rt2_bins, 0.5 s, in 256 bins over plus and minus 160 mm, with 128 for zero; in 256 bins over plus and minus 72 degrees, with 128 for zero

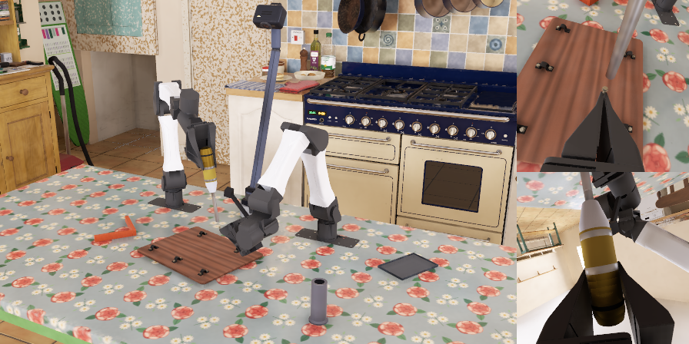R 330 38 1041, 53 77 -35, -80 59 8, 36. L 341 89 852, -18 -81 -56, -98 21 1, 1. Camera 1764 1012 1600, -83 -47 -32, -49 87 -1

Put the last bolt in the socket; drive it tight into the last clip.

0 128 128 128 128 128 128 168 126 122 131 128 128 128 255
